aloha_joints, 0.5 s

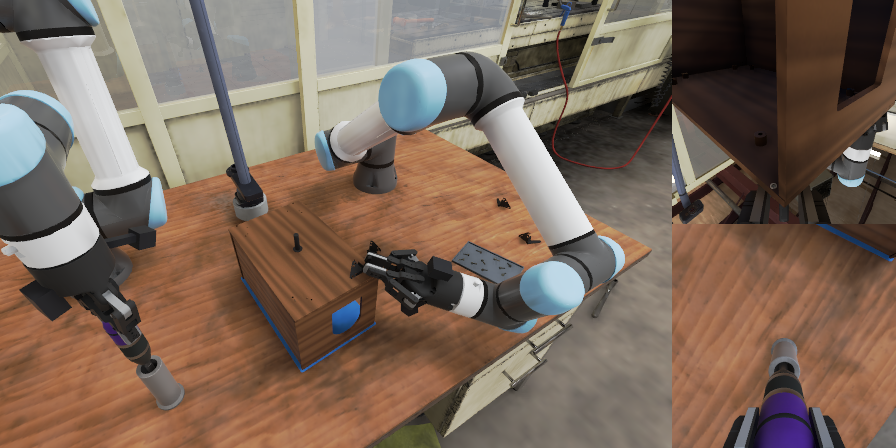R joints -4 -11 117 106 90 56, 464 -315 989, 0 0 -100, 87 50 0, 34. L joints 1 53 73 8 41 159, 522 92 938, -60 -74 30, 77 -63 0, 20. Camera 861 -183 1394, -67 38 -64, 50 87 -2
[0.026, 0.919, 1.273, 0.148, 0.718, 2.773, 0.23, -0.072, -0.191, 2.049, 1.856, 1.569, 0.976, 0.39]

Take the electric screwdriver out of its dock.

[0.009, 0.910, 1.240, 0.150, 0.758, 2.795, 0.23, -0.072, -0.192, 2.047, 1.853, 1.569, 0.976, 0.28]
